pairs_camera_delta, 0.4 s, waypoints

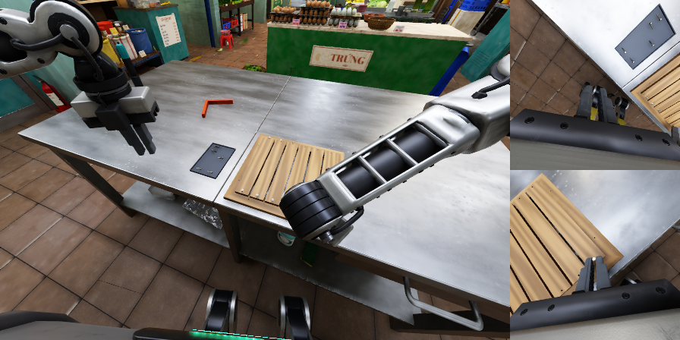R 160 107 410, 43 26 86, 64 59 -50, 6. L -242 -48 383, 0 67 74, 98 -14 12, 12. Base. Head 4 48. Camera 1185, 0 -66 -75

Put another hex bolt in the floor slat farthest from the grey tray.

R: position x=+0 y=+4 z=+4 grip=-2 | base forward=+0 left=+0 turn_left=+0.0 | head pan=-0.1 tilt=+0.0
